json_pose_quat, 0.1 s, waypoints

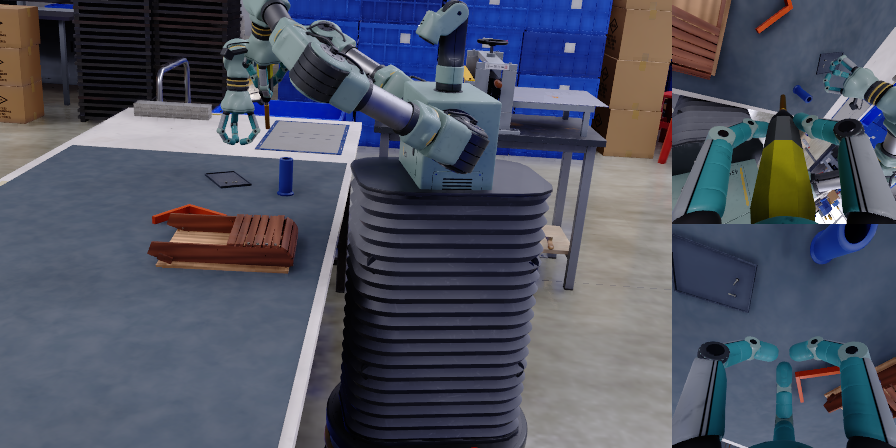R 525 -313 148, 1 2 -100, -17 99 2, 15, tips 0 -16 132, 13 8 133, -13 8 132. L 455 -31 354, -2 -49 -87, 77 -56 29, 27, tips 0 20 144, 10 -20 143, -22 1 143. Base. Camera 489 1777 652, -11 -94 -33, -99 10 5
{"right": {"position": [0.525, -0.313, 0.148], "rotation": [0.004, -0.085, 0.996, 0.012], "gripper": 0.015, "thumb": [0.000, -0.016, 0.132], "index": [0.013, 0.008, 0.133], "middle": [-0.013, 0.008, 0.132]}, "left": {"position": [0.455, -0.031, 0.354], "rotation": [0.222, 0.876, 0.412, -0.117], "gripper": 0.027, "thumb": [0.000, 0.020, 0.144], "index": [0.010, -0.020, 0.143], "middle": [-0.022, 0.001, 0.143]}, "base": [0.000, 0.000, 0.000]}

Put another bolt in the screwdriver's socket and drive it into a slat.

{"right": {"position": [0.533, -0.383, 0.149], "rotation": [0.001, 0.150, 0.989, 0.004], "gripper": 0.014, "thumb": [0.000, -0.016, 0.133], "index": [0.014, 0.008, 0.133]}, "left": {"position": [0.454, -0.030, 0.355], "rotation": [0.222, 0.876, 0.412, -0.113], "gripper": 0.012, "thumb": [0.000, 0.002, 0.135], "index": [-0.009, 0.003, 0.127], "middle": [0.004, 0.006, 0.130]}}
